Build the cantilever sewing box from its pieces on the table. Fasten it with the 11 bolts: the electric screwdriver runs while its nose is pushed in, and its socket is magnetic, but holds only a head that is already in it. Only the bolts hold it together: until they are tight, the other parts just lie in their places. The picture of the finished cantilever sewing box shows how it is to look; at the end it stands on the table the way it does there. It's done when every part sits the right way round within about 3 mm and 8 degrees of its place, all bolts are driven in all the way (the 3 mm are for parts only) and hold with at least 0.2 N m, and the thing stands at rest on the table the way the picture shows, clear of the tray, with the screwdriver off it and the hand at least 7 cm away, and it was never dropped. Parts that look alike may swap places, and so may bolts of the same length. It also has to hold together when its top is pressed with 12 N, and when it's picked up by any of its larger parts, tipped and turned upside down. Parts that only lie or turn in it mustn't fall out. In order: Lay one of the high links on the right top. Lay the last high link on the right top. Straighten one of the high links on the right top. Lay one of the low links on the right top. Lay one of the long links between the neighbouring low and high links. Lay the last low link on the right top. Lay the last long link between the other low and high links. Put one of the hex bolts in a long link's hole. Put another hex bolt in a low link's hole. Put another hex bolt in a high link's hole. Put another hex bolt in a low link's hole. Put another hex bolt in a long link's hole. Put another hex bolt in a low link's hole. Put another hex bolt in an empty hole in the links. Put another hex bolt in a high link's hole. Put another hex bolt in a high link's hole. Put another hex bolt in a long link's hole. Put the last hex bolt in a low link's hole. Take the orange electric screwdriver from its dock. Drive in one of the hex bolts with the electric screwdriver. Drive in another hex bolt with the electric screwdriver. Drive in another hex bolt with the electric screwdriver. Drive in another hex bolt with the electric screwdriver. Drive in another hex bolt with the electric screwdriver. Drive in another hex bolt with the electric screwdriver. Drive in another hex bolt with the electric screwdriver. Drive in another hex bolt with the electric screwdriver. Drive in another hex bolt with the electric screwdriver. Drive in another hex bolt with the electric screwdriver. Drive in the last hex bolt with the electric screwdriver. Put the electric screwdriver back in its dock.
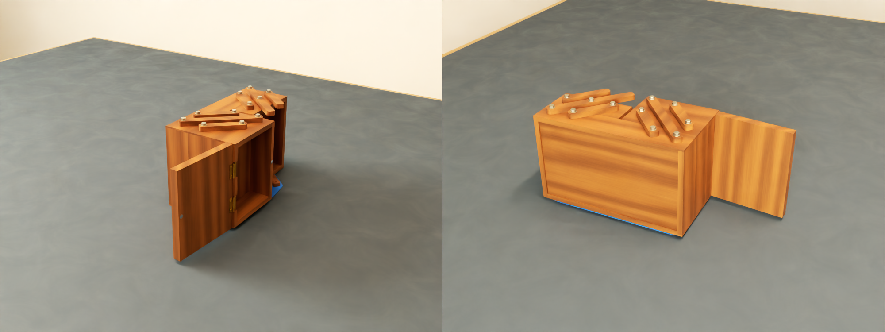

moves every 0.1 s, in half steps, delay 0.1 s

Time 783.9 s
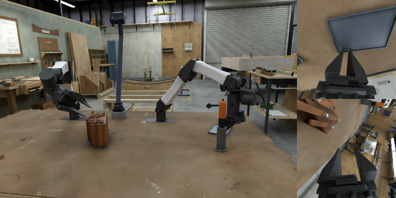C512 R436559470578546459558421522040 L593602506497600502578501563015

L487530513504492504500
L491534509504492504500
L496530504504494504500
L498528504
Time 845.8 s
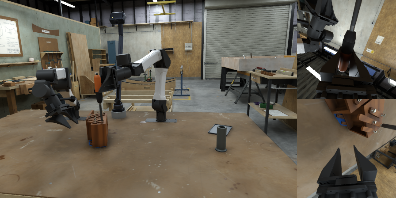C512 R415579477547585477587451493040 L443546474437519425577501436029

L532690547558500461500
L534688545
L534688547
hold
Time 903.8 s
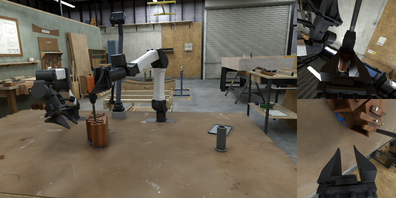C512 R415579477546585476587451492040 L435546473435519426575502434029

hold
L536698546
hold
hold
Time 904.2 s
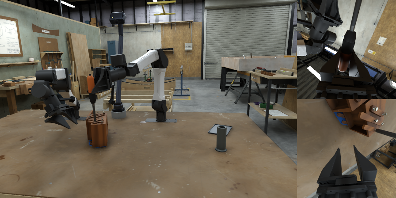C512 R415579477546585476587451492040 L435546472435519426575502434029

hold
L536698546
hold
hold
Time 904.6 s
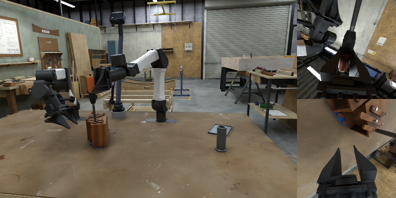C512 R415579477546585476587451492040 L435546472435519426575502434029

L536698546
hold
L536698546
hold
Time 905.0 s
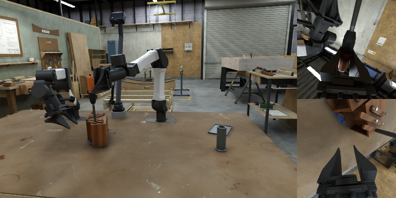C512 R415580477546585476587451492040 L435546472435519426576502434029

L536698546556500457500
hold
hold
L536698546
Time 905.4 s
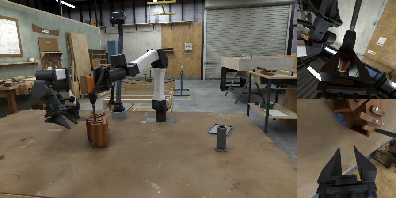C512 R415580477546585476587451492040 L435546472435519426576502435029

hold
L536698546
hold
L534698547556500457500
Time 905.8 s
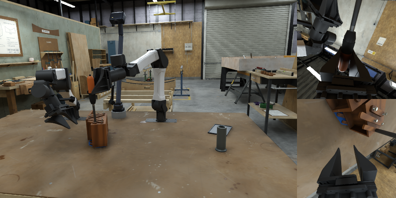C512 R415580477546585476587451492040 L435546472436520426576502435029

hold
hold
L536698546
L536698546
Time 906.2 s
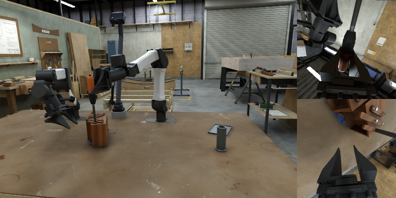C512 R415580477546585476587451492040 L435546472436520426576502435029

hold
hold
hold
hold
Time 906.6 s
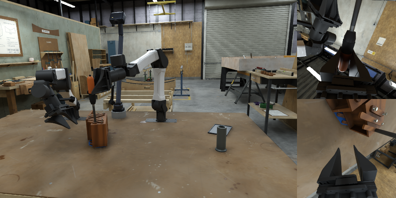C512 R415580477546585476587451492040 L435547472436520426576502435029

hold
L536698546
L536698546556500457500
hold
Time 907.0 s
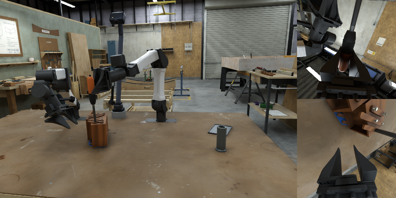C512 R415580477546585476587451492040 L435547472436520426576502435029

hold
hold
hold
hold
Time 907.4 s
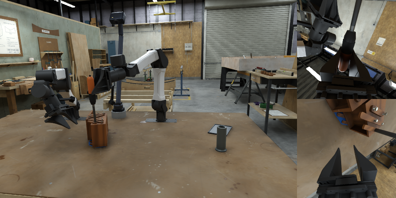C512 R415580477546585476587451492040 L435547472436520426576502435029

hold
hold
hold
L530676541550502460500
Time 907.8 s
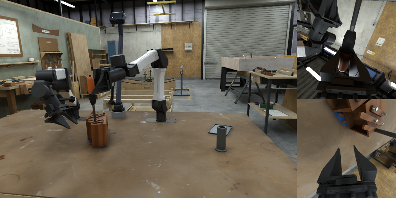C512 R415580477546585476587451492040 L435547472436520426576502435029

L516612526532502477500
L501548508513502491500
L496500500500502502500
L491468491489502509500
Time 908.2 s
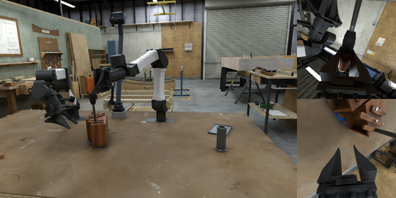C512 R415580477546585476587451492040 L435546472436519426576503435029

L491468489489502509500
L491470491
hold
L489472491
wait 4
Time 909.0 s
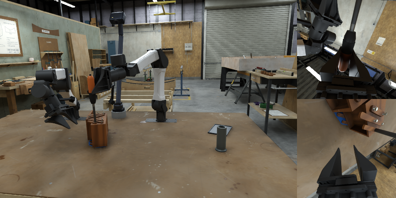C512 R415580477546585477587451492040 L436545472436518425576504435029

hold
L493450493487502513500
L498400500478500522500
L504366504471500527500
L505358507468500525500
L505352507466500525500
L505350509467500527500
L503366506472500525500
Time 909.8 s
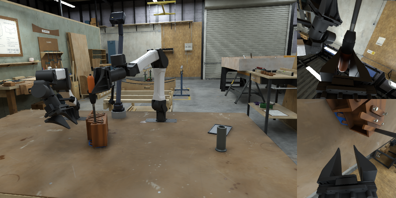C512 R415580477546585477587451492040 L436544472436517425576504435029

L502398502478500520500
L500418500480500516500
L500422500481500514500
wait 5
L500418500
L502394502476500522500
L505364507471500527500
L507350509467500527500
L509342511463500527500
L509340513
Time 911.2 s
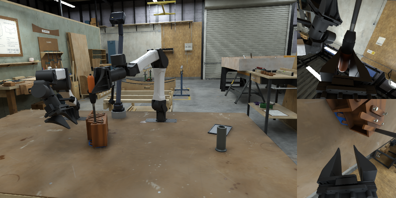C512 R414580477546585477587451492040 L436543473436516425576504435029

L507352511469500529500
L502400502478500520500
L497452494487500511500
L495468491489500509500
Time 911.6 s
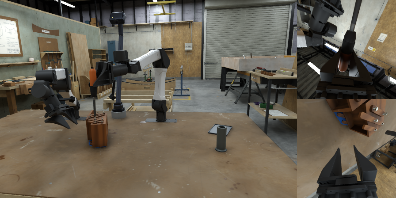C512 R414580477546586477587451492040 L437537474435512425576504435029

L495470491
hold
L495468493489500509500
hold
L495468493
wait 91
L496450498487502511500
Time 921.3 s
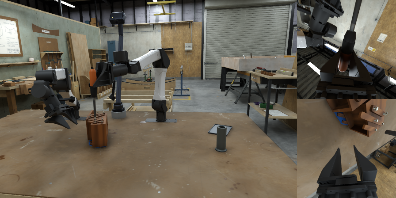C512 R414580477546586477587451492040 L437538474435512425576504435029

L503416510485504515500
L512406523483506512500
L523422536485506509500
L532428543
L536426546477504512500
L533442539477504512500
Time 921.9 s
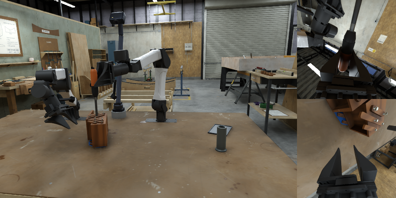C512 R414580477546586477587451492040 L439536477434512425575504434029

L521462528
L509478511483502508500
L498488498487502507500
L493486491487502507500
